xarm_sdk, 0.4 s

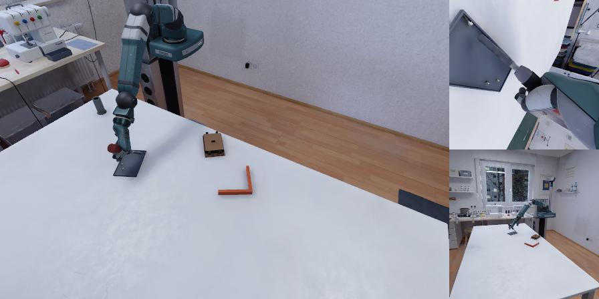R 265 -746 84, -39 -72 -58, 92 -32 -22, 0, tips 35 65 102, 21 40 65, 5 40 64. Base. Camera 942 -1101 780, -31 63 -71, 89 46 2
arm.set_servo_cartesian([265.5, -745.6, 84.4, -159.4, 51.9, 87.1])
arm.set_gripper_position(0)
arm.move_thumb(34.7, 64.8, 102.4)
arm.move_index(20.9, 39.9, 65.0)
arm.move_middle(5.4, 40.4, 64.0)
base.move(0.0, 0.0, 0.0)

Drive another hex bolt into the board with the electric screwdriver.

arm.set_servo_cartesian([262.6, -755.1, 55.8, -156.0, 36.9, 86.4])
arm.move_thumb(34.2, 65.6, 102.0)
arm.move_index(22.0, 48.4, 59.2)
arm.move_middle(5.4, 46.0, 60.4)
base.move(0.2, 0.0, 0.0)
